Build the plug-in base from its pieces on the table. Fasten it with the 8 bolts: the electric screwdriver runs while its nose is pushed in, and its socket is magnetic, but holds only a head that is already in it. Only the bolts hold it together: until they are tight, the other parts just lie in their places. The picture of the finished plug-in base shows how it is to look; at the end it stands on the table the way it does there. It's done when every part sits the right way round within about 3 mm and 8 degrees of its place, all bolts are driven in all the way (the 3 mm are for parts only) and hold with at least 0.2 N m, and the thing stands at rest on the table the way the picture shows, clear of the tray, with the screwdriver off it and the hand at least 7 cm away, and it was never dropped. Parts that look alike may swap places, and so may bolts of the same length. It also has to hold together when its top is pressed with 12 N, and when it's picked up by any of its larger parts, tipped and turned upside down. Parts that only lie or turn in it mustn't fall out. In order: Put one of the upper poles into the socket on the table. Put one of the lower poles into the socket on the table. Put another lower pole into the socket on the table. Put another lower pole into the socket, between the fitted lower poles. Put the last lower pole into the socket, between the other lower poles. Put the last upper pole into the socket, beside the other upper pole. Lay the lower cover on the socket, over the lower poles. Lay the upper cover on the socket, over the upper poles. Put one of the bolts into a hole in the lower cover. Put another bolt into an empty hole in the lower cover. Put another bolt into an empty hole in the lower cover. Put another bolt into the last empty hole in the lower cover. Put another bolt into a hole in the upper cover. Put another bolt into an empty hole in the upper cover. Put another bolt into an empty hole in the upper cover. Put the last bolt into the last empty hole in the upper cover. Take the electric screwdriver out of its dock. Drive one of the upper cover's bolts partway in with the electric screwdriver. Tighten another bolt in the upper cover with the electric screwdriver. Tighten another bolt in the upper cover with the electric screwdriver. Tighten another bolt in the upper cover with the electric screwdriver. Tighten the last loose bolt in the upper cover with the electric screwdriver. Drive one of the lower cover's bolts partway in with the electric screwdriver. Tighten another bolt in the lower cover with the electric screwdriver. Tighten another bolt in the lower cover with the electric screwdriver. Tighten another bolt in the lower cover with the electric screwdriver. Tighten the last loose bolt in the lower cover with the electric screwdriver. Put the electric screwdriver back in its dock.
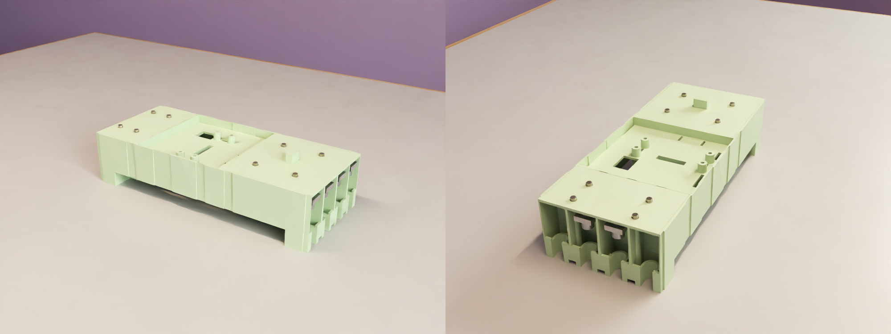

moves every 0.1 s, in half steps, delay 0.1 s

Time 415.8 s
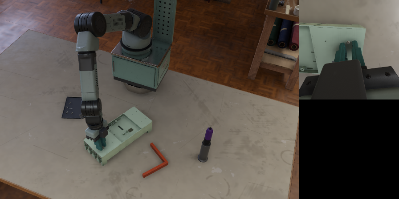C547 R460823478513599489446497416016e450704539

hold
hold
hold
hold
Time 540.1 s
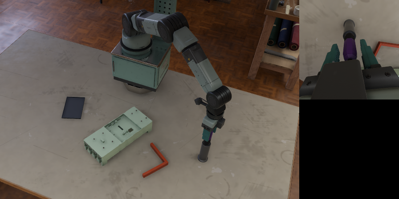C547 R575800479500600500437500422050e531702536

R498530499
R498516499
R498506499500500500460
R500502500500500500460
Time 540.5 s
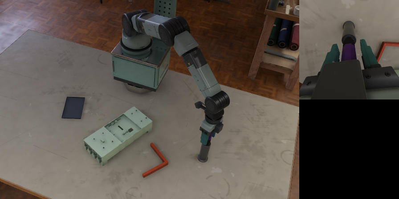C547 R575805479500600500433500426050e533706535

R500500500500500500460
hold
R500500500500500500465
hold
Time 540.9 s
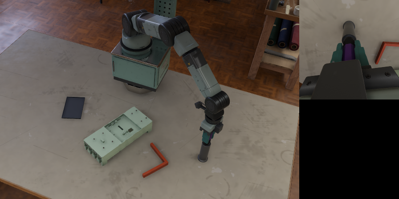C547 R575805479500600500433500426027e533706535

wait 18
R500496500
R500480500
R500460500
R500438500
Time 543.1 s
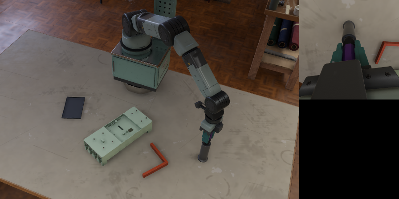C547 R575804479500600500433500426027e532705535

R500422500
R499414502
R500414504
R498420503
